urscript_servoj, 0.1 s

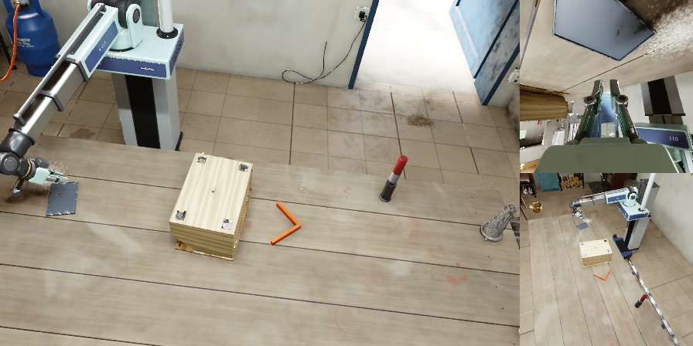R joints 12 78 128 128 19 -112 29, 629 -58 99, -47 40 -79, -64 -77 -1, 12. Torso joints 695. Base. Camera 1567 637 1339, -66 -1 -75, -10 99 8
servoj([0.2150, 1.3642, 0.128, 0.128, 0.3230, -1.9477, 0.5059])
rq_move(223)
set_torso([0.695])
set_base([0.000, 0.000, 0.0000])

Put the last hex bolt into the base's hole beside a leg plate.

servoj([0.2747, 1.2970, 0.149, 0.150, 0.3498, -1.9848, 0.4918])
